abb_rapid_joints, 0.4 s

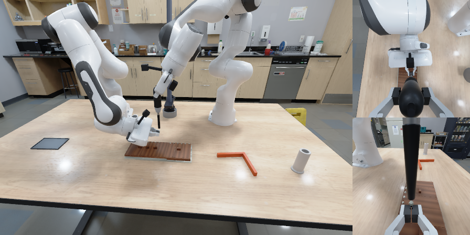R joints -16 32 42 143 100 54 8, 389 -12 100, -9 97 -24, 100 9 0, 2. L joints 39 -16 6 147 46 33 -80, 388 3 303, 2 -53 -85, -100 -3 0, 33. Camera 1050 144 532, -88 -8 -46, -9 100 -1
T_ROB_R: MoveAbsJ [-16.2,32.2,41.6,142.6,100.0,53.5,7.8], vmax, fine, tool0;
T_ROB_R: g_MoveTo 1.7;
T_ROB_L: MoveAbsJ [38.7,-16.1,5.8,147.3,46.2,33.0,-79.7], vmax, fine, tool0;
T_ROB_L: g_MoveTo 33.0;

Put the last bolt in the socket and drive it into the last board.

T_ROB_R: g_MoveTo 0.0;
T_ROB_L: MoveAbsJ [39.1,-15.0,5.5,147.5,47.5,32.1,-81.7], vmax, fine, tool0;
T_ROB_L: g_MoveTo 1.4;
